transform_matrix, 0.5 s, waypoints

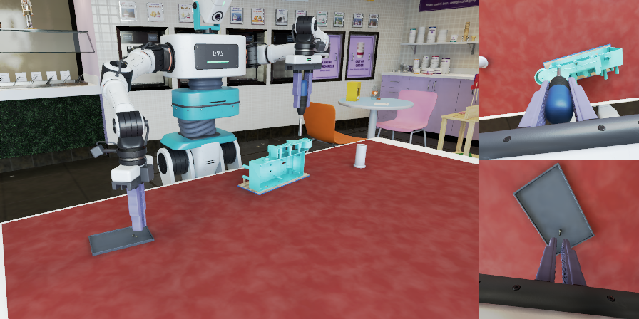R 565 -502 43, 0 0 -100, -70 71 -1, 10. L 485 136 285, -1 0 -100, 0 -100 0, 34. Base. Camera 1365 -744 462, -78 54 -30, 57 82 -1
right matrix: -0.713 -0.701 0.004 0.565 -0.701 0.713 -0.003 -0.502 -0.001 -0.005 -1.000 0.043; gripper: 0.010
left matrix: 1.000 0.000 -0.008 0.485 0.000 -1.000 -0.002 0.136 -0.008 0.002 -1.000 0.285; gripper: 0.034
base: 0.000 0.000 0.000

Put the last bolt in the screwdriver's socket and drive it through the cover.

right matrix: -0.726 -0.688 -0.004 0.562 -0.688 0.726 0.003 -0.505 0.001 0.005 -1.000 0.021
left matrix: 1.000 0.000 -0.008 0.485 0.000 -1.000 -0.002 0.136 -0.008 0.002 -1.000 0.286; gripper: 0.024
